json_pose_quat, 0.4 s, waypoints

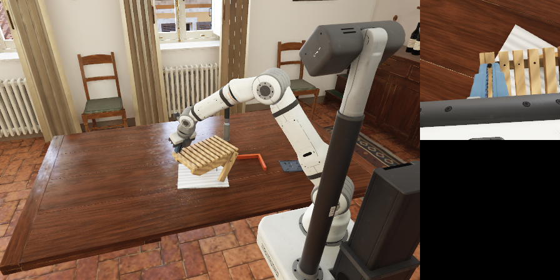R 575 423 192, 41 19 -89, 40 -92 -2, 6. Base. Camera -505 575 874, 83 -23 -50, -27 -96 0
{"arm": {"position": [0.575, 0.423, 0.192], "rotation": [0.056, -0.953, -0.194, -0.227], "gripper": 0.006}, "base": [0.000, 0.000, 0.000]}

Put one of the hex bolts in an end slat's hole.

{"arm": {"position": [0.574, 0.422, 0.189], "gripper": 0.000}}
